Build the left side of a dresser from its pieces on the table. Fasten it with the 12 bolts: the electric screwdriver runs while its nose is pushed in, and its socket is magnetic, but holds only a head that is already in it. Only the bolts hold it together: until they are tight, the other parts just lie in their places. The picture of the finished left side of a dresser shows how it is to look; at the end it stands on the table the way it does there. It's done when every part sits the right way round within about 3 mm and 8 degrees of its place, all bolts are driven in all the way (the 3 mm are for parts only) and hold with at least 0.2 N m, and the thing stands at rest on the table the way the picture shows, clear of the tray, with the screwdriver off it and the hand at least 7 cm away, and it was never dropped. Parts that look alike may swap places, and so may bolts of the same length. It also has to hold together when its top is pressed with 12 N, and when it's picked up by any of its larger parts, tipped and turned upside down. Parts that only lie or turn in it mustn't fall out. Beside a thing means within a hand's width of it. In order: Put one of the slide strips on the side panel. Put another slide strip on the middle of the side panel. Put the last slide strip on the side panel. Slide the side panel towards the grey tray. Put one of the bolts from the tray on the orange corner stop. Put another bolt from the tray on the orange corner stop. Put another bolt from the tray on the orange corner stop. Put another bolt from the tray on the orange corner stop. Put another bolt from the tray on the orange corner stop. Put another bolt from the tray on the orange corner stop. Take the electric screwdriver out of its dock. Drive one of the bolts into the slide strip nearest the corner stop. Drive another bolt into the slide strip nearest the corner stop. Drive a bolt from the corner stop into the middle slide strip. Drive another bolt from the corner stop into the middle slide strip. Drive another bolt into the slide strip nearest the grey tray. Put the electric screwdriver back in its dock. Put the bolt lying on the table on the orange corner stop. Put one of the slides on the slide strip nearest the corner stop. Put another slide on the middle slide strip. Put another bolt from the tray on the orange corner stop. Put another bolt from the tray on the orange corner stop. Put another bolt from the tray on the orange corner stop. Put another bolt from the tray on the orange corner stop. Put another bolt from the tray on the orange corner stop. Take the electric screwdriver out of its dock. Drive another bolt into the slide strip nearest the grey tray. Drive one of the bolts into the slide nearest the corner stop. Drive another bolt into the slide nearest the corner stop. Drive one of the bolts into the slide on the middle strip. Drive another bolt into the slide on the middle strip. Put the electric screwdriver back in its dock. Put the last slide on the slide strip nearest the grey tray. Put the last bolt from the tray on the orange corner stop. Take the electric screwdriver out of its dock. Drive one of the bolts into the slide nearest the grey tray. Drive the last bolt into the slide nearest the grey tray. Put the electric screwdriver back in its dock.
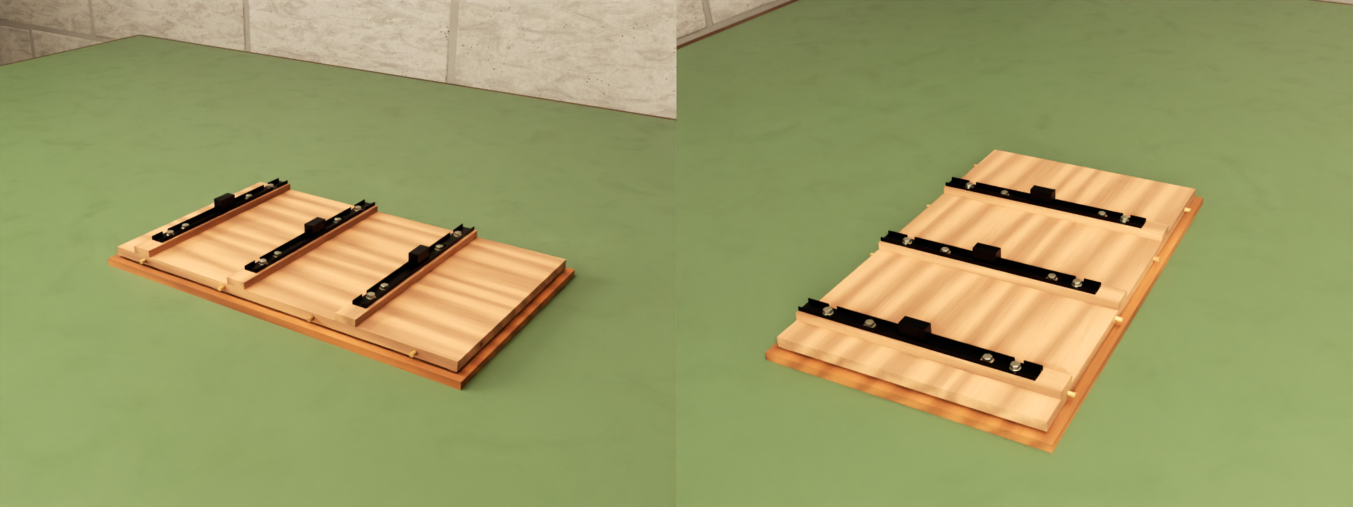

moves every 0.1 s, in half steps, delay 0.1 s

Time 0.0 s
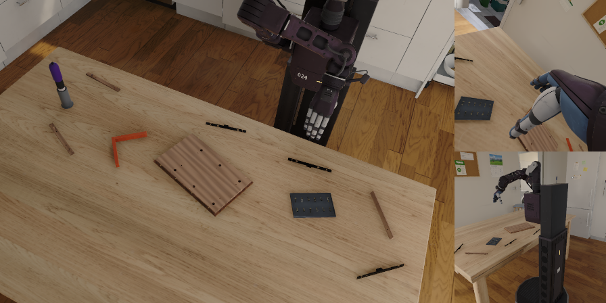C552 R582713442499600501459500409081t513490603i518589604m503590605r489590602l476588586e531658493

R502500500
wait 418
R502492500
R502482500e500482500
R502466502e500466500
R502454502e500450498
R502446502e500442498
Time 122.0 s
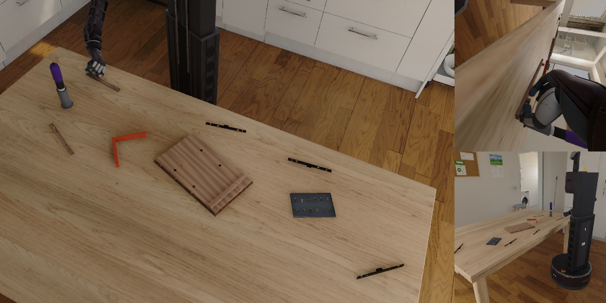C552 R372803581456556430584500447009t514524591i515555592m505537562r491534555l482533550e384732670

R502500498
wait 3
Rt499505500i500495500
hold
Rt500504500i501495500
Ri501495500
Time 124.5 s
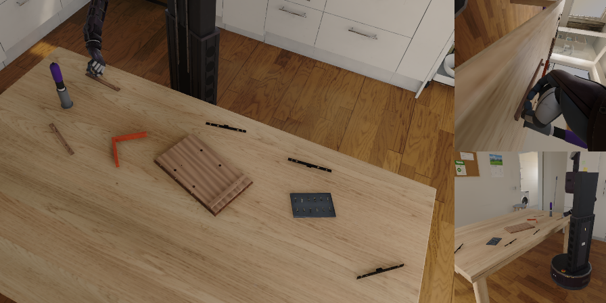C552 R372803581456556430584500446000t515529591i516545592m506537554r492534548l482534543e384732670

R498494494519500489500r500501499l500501499
R499492492525500484500
R497492492532500480500
R497494492536500477500r500501499
R494496494538500477500
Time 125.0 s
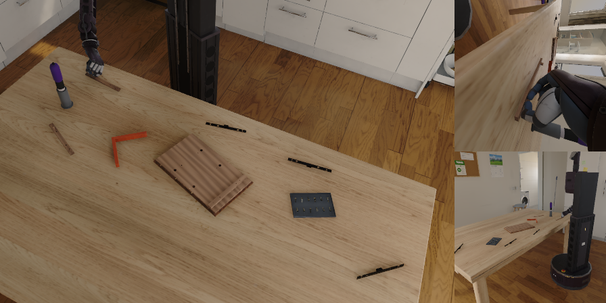C552 R372802580463573442584500446000t514529591i516545592m506538553r492535547l482535542e370725666

R496496496538500477500
R496496494538500477500
R497498492538500475500
R497498492538498477500
R497500492538498477500
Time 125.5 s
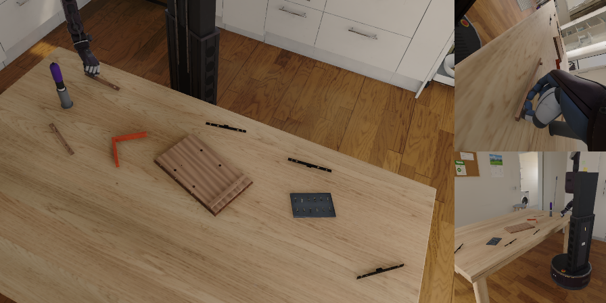C552 R371802580479592468584500446000t514529591i516545592m506538553r492536547l482535542e350710646

R497500492538500477500e485478429
R497500490538500477500
R497500490538500477500i501495497
R499502490538498477500
R499504492538500477500
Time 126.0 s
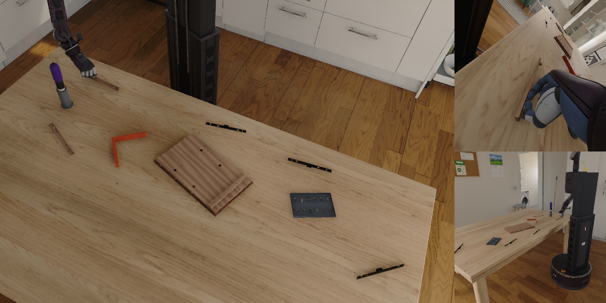C552 R370802579498600498584500446000t514529591i516545592m506538553r492536547l482535542e347704629

R499504492536500479500t501505497
R499504492534500480500
R498504494531500482500
R498502494527500484500
R500502494523500486500
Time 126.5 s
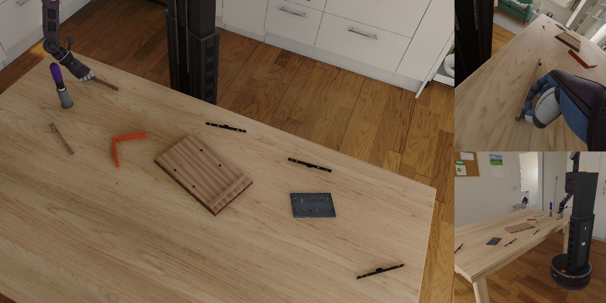C552 R370803578516595526585500447000t515529590i516545592m506538553r492536547l482535542e352709615

R500502494517500489500
R500504498515500493500
R500502498510500495500
hold
hold
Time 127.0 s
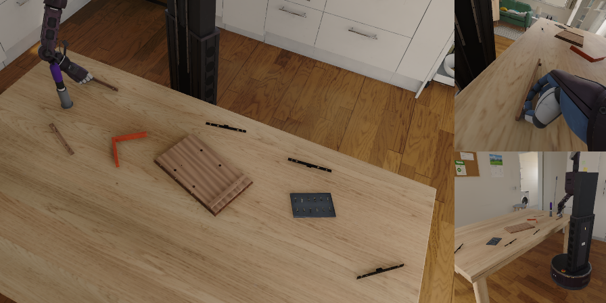C552 R369803578523590537585500447000t515529590i516545592m506538553r492536547l482535542e359715607

hold
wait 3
Rt500503499i500497499
Rt500501500i500499500
Rt500498500i500502500
Rt500496500i500504500
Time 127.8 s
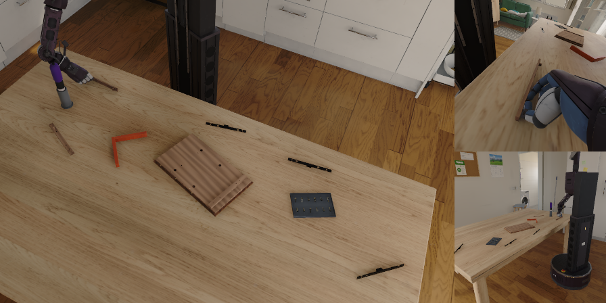C552 R369803578524590538585500447000t514529591i516545592m506538553r492536547l482535542e359715607

Rt500491500i499512500m500499502r500500501l500500501
Rt500494501i499510500m500499505r500499503l500498504
Rt500497500l500499503
Rm500500505r500498506l501498505
Ri499500499m500500505r500500504
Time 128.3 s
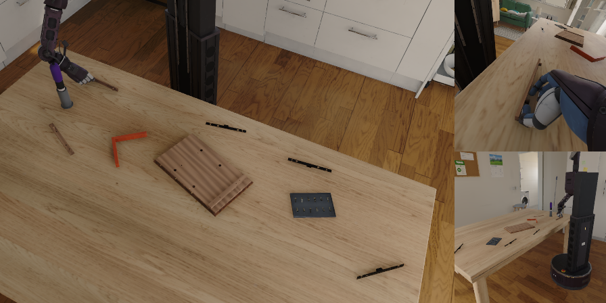C552 R369803578523590538585500447012t514522591i515556592m506537557r492535549l481534545e359715607

Rr500500502l500500503
R502492500r500500502l500500501
R502478500m500500501r500499503l500500502
R502468500
R502468500
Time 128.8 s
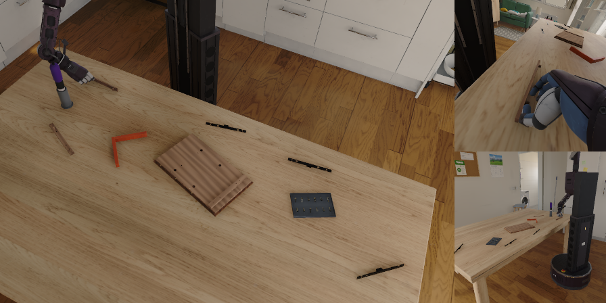C552 R369801578523590538585500447011t514523591i514556591m506537562r492534555l482533549e358713607

R502476500e481482517
R502486500
hold
hold
hold
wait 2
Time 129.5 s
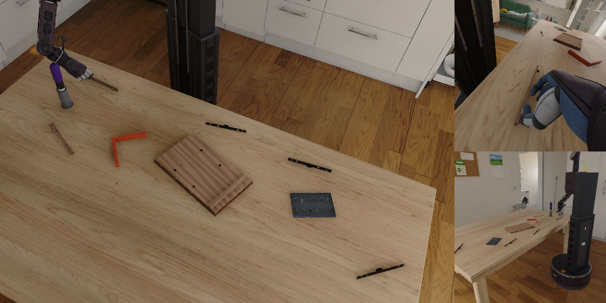C552 R369797578523590538585500447011t514523590i514556591m506537562r492534556l482533550e354709610

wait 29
Ri500500501
Rt500497505i499505507
Rt500487512i498516513
Rt501476514i498527512
Rt501472508i500524506
Rt499479502i501517500
Rt498489499
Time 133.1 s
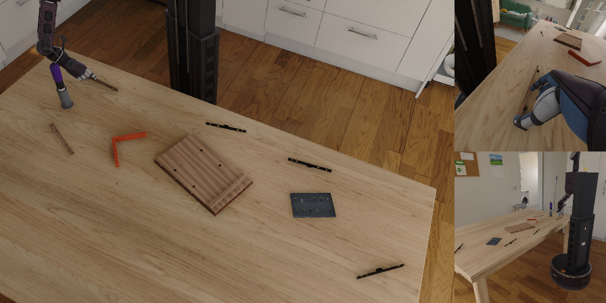C552 R369797578523590538585500447045t515501605i512582605m506537562r492534556l482533550e354709610

Rt498495499
hold
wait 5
R502494500t499507501i499492501
R500478500t499511501i499488501
R500464500496504500500t500514501i500488500
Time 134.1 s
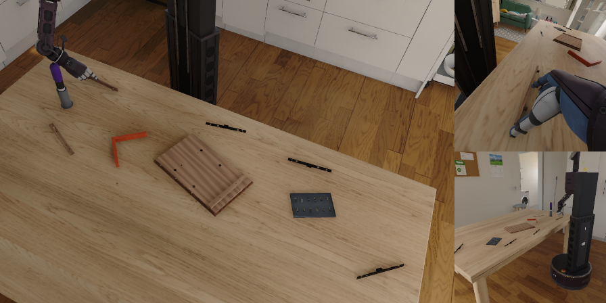C552 R369796578523590538585500447054t513493604i513583606m506537562r492534556l482533550e353709610

R504458498488516499500t500512500
R510464499478530496500t500512500i500493499
R514476497472544494500t500513500i500488500
R514488497470552496500t500512500i500487500
R514494495472556498500t500507500i500492500
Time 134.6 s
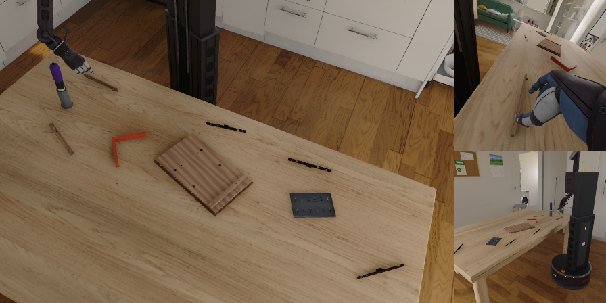C552 R371789577532593519571490430027t513512605i513566605m506537562r492534556l482533550e347702623

R514496495476558500500t501509499i501491499m500500499r500500499l500500499
R516496495480558500500t502521494i503479494m500500497r500500497l500500498
R518496495484560503500t504532488i505468487l501500498
R519496491489562507500t499497501i499504501m499500500r500500499l501500500
R519496491495562510500m500500503r500500502l500500502
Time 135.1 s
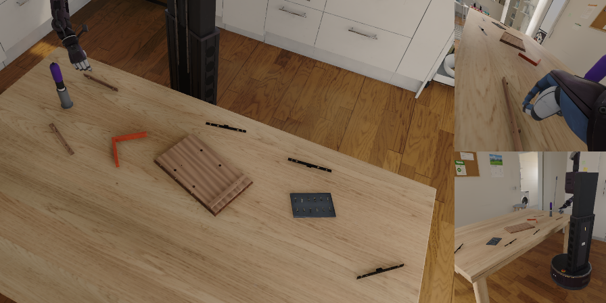C552 R375787574531594486532476408000t514535600i515542600m506537559r492534553l482533548e347705644

R519496489499560510500m500500502r500500502l500500502
R521494490503562510500m500500502
R521494490509562511500
R519494487515558511500
R519496485521552512500
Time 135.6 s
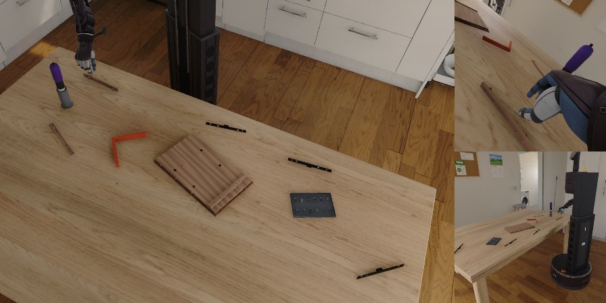C552 R378786572513597478484480403014t512520605i513558605m505537562r492534555l482533550e353711655

R517496485525548512500
R515498485529540512500
R513504489529528510500
R509522493524518506500
R504538496514510503500
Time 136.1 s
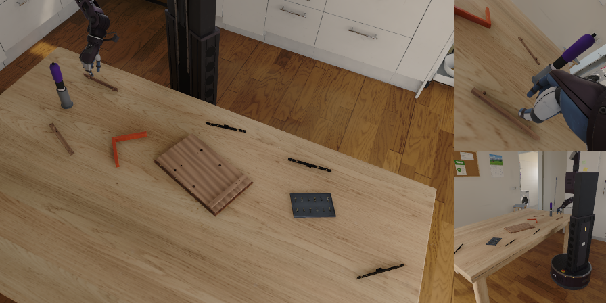C552 R381786569500600497454497411015t512520605i513558605m505537563r492534555l482533550e356718646

R502540498506504502500
R504530498e509508489
R502516498
R502506498
hold
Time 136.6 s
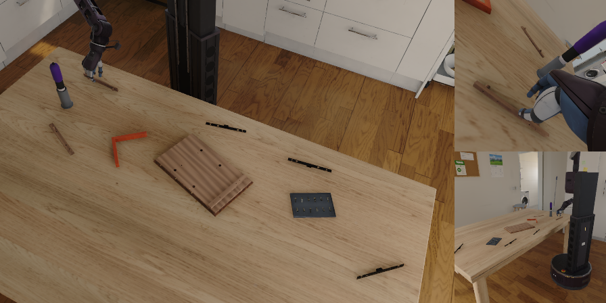C552 R381793569499600501451500413015t512520605i513558605m505537563r492534555l482533550e358722642

hold
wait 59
R502508502
R502518506
R502524506
R502522504
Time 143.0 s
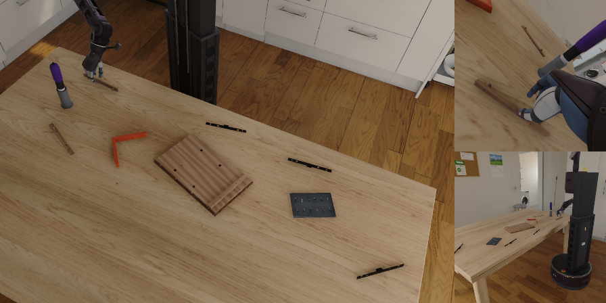C552 R382794569499600501452500413015t512520605i513558605m505537563r492534555l482533550e359722642

R502514500
hold
hold
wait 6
R500500494
R499502492
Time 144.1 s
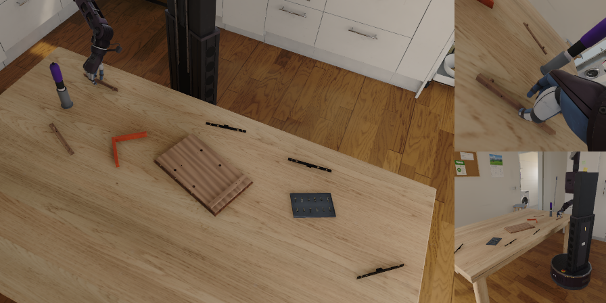C552 R382798570499600501451500413015t512520605i513558605m505537563r492534555l482533550e360724642

R497502490
R497500490
R497498490
R497498490
R497498492
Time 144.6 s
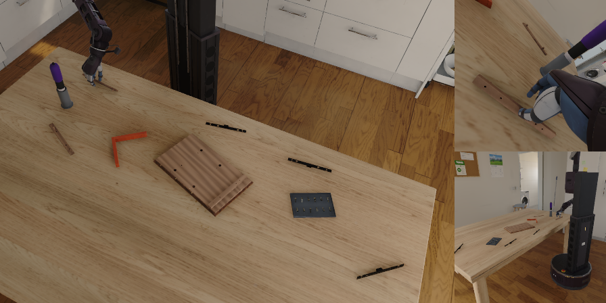C552 R380798568499600501451500413015t512520605i513558605m505537563r492534555l482533550e360724641

R497498492
R497498492
R497498490
R497498490
R497498490
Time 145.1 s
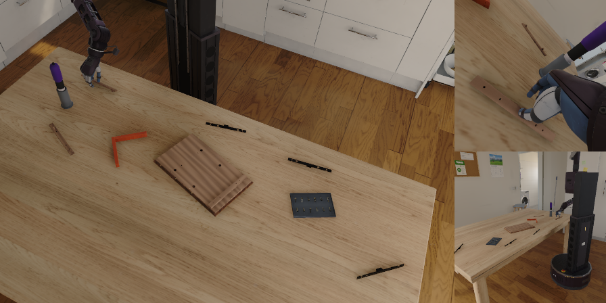C552 R379798566499600501451500413015t512520605i513558605m505537563r492534555l482533550e360723639

R497498490
R497498490
R497498490
R499500492
hold
